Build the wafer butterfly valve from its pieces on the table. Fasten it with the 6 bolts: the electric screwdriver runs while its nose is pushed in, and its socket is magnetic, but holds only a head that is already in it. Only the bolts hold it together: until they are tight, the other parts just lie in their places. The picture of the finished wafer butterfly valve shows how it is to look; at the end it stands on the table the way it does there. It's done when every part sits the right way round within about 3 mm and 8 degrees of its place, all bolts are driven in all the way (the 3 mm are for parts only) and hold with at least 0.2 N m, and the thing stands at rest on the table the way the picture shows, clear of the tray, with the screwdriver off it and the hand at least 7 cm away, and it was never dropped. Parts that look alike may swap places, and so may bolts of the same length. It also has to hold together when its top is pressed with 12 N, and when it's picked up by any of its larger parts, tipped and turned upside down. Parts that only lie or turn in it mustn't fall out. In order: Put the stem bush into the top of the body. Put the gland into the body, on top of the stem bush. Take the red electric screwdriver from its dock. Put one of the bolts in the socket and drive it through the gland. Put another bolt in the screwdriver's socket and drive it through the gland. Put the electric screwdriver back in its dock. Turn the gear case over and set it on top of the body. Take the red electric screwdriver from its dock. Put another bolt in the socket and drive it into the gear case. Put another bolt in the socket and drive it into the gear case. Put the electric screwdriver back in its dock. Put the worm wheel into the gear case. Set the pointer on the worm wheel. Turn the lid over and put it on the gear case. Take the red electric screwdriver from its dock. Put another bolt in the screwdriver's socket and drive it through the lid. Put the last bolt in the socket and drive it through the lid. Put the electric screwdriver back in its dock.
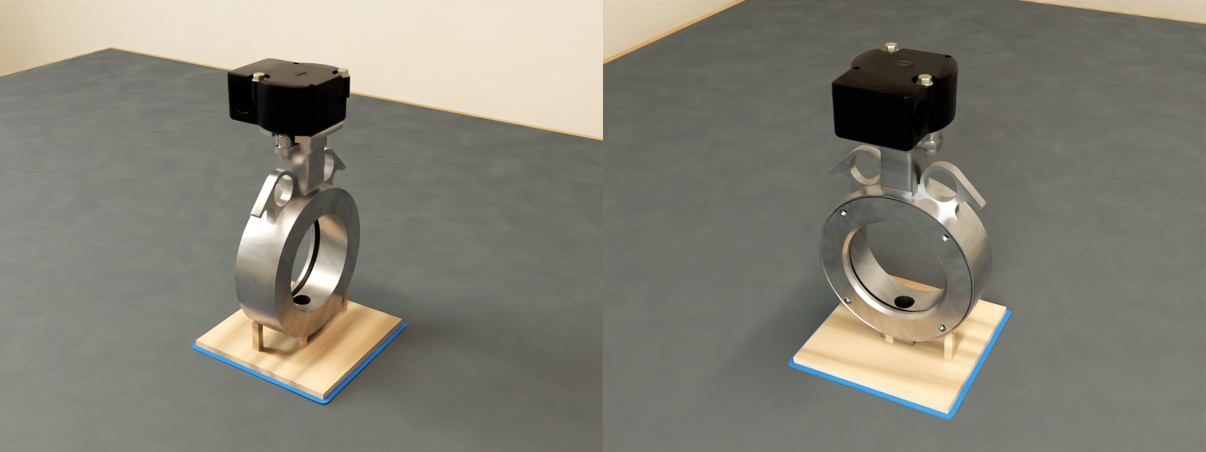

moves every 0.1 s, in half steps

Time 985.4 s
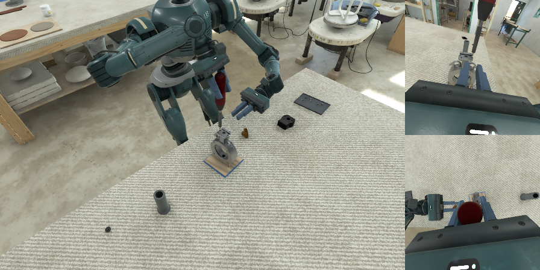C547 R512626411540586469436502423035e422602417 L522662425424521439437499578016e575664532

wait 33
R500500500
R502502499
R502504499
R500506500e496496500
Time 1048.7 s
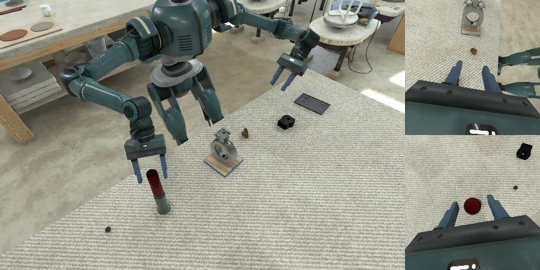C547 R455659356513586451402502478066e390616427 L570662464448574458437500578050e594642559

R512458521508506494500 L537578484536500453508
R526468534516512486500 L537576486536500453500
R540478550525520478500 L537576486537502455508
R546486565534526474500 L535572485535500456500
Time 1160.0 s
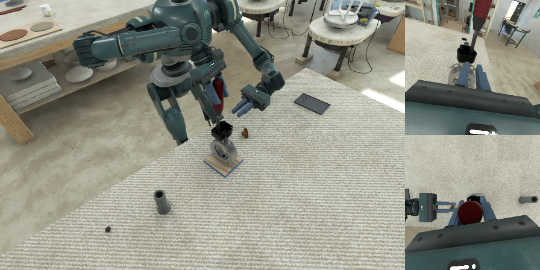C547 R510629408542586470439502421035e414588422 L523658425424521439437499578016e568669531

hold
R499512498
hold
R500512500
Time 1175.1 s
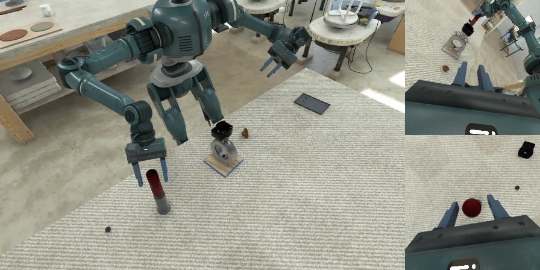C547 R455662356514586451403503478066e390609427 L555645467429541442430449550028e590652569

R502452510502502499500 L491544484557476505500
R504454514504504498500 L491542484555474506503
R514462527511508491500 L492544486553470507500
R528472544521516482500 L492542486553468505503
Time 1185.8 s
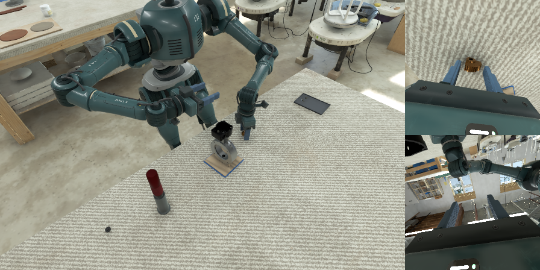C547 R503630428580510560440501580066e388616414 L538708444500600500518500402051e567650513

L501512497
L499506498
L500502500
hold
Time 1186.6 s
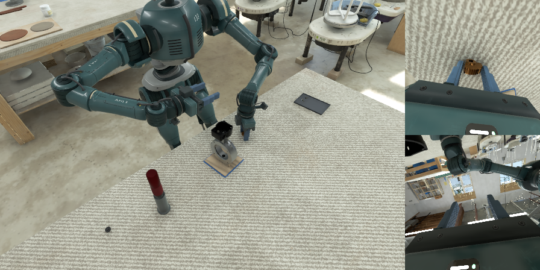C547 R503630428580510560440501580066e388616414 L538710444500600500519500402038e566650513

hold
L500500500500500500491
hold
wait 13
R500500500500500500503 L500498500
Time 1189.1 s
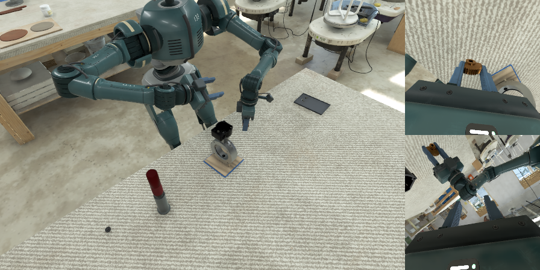C547 R510631433575534557461454580052e394605413 L537694443492600494486493401035e572644516

R521500517525520550500 L493452499484558507500
R523500516525522550496 L493452499481558506500
R523500516522526549500 L493452499481558506500
R523500516521528548495 L496452500480558504500
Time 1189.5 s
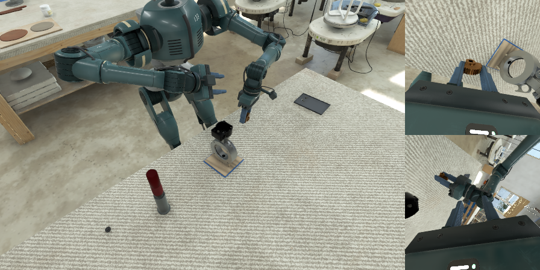C547 R515632436567552552496432573043e402592413 L536684443483597486446478419035e575640519

R521500517521528548500 L495450498477558503500
R520500515520530546496e546440519 L493452499475558502500
R520500515517532543500e541450519 L491452500472556501500
R519500513515532539500e540460517 L490452502472554501500
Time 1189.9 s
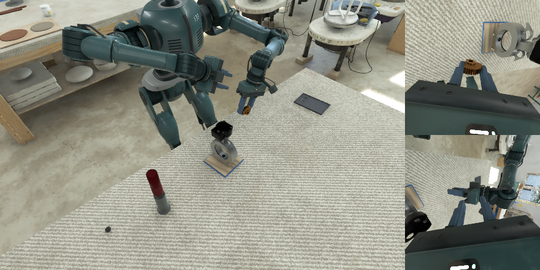C547 R519633440558567547536427558034e412579417 L534673443473593477418465456035e578638523

R514500511512526532500 L488452503471554500500
R510502507507516521500 L486454504470554496500
R506500504504508509500 L485454505467554495500
R501500502502502504503 L485454505465552496500
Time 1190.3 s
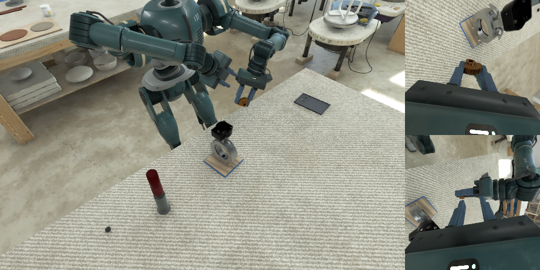C547 R522633441552573544556432547034e418573420 L530662444463588470408462502035e580637527

L485454506465550496500
R500500500500500500496 L487452506464550494500
L486452504464548492500
L485452506463548490500
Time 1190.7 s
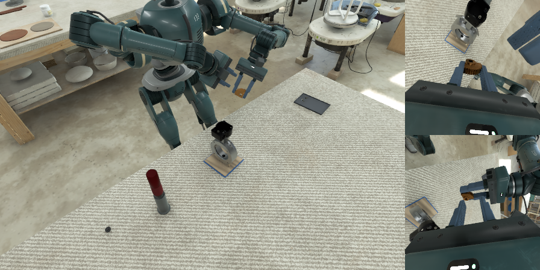C547 R522633441552573544556432547033e418573420 L527651445454580462415473546035e581636530

L486454508460546489500
L487454506461542491500
L491466504471532493500
L493478503481520496500
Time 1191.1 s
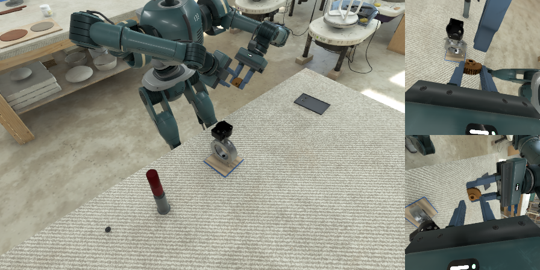C547 R521633441552573544556432547033e418573420 L524642447447573457433495574035e582637532

L495488502490510498500
hold
hold
hold
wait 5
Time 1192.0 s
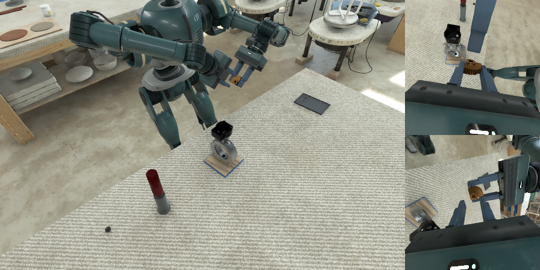C547 R521633441552573544556432547033e418573420 L523641447446571456436499577035e582637532

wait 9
R501502502
R504504505
R510508509501500497500
R515510513
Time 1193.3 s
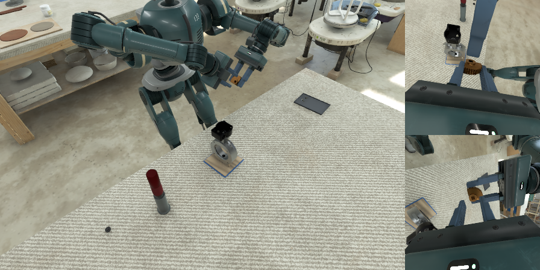C547 R523634443553573544556431547033e419573420 L523641447446571456436499577035e582637532

R515514513
R514514511
R510512509
R506508504
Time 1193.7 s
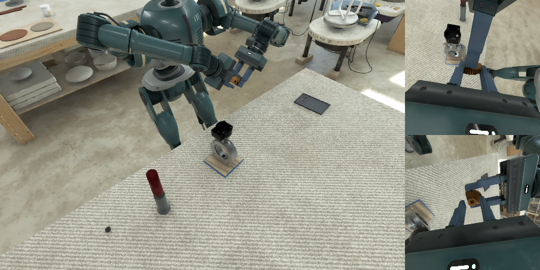C547 R526637445553573544556431547033e423573420 L524641447446571456436499577035e582637532

R503504503
hold
hold
R500500500500502500491
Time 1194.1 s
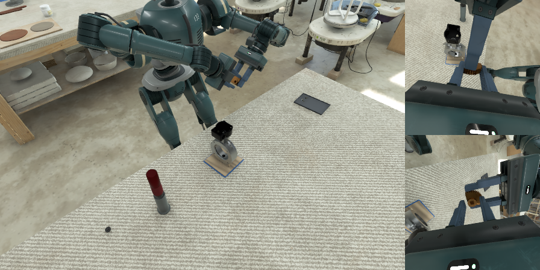C547 R526637445553573544556431547033e423574420 L524641447446571456436499577035e582637532

hold
hold
R500500500500500500491
hold
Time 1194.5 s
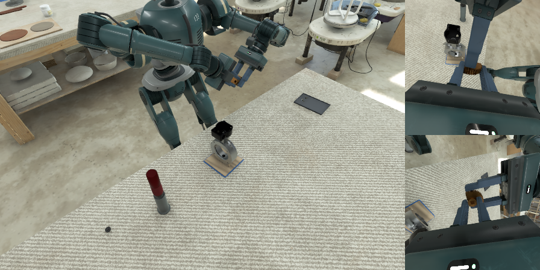C547 R526638445553573544556431546020e423573420 L524641447446571456436499577035e582637532

R500500500
hold
R500500500500500500491
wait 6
L500500500500500500517
hold
hold
hold
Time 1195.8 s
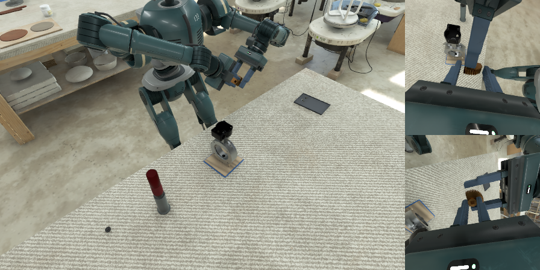C547 R526638445553573544556431546020e423573420 L524641447446571456436499577052e582637532

hold
R497496499 L503496503
R497494497 L509488505
R492494492497496499500 L517488499497500503500
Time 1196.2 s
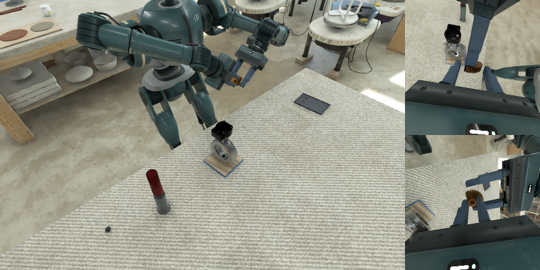C547 R526637445553573544556431546020e423573420 L524639447445571456436499577052e582636532

R490494487492492497500 L527496488492500508500
R491498480483482497500 L532516468487500515500
R490506474474472496500 L530534445481500522500
R492514466467464495500 L526544431480500524500
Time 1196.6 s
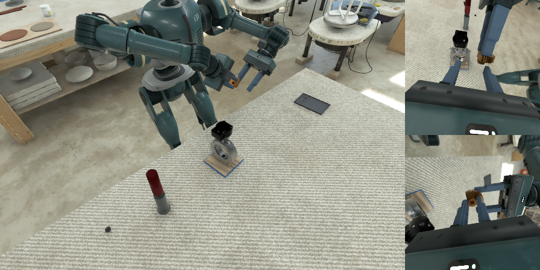C547 R523637441549577541547437562020e422574419 L531642440438560450437499577052e581642534

R491518460465460496500 L524544430481500526500
R492518462466456498500 L507538436480500524500
R493518464467454499500 L483532442480500524500
R490518463468452501500 L471520454485498520500
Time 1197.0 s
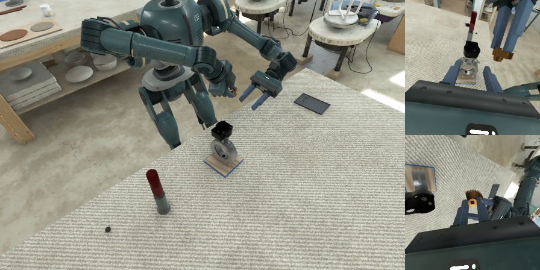C547 R522641432538586534520456588020e426576418 L532651426428539443437498578052e574654529

R490518463470452502500 L469512470489498514500
R491516465473450503500 L480506485
R489516465475450507500 L493502494
R489516465476448511500e537504505
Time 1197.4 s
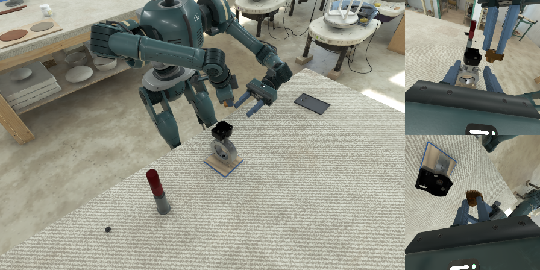C547 R519645424523594527485476596020e432579417 L528652422426532441437498578052e570658526

R488516464479448512500
R487518462480448513500
R486516463482448514500
R486516464486448517500 L500500500498500501500
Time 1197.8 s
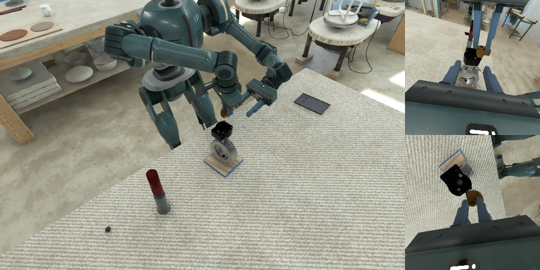C547 R516649416504598518449487585020e441581418 L527652422426532441437498578052e570658526

R489518465486452517500e543508509
R492522473489464514500
R495524485493478510500
R497524493497490503500
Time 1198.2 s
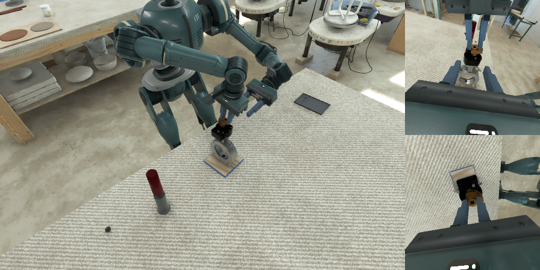C547 R514654411489599509429486569020e448584419 L527652422426531440437499578052e570658526

R498518496
R500508500500500500500
hold
hold
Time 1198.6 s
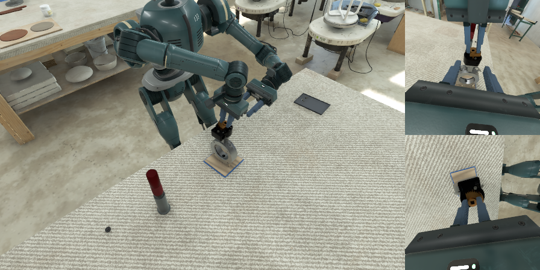C547 R514656410489599509428486568020e448585419 L527652422426531440437499578052e570658526

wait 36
R498500501
R498502501
R497506499
R498512501
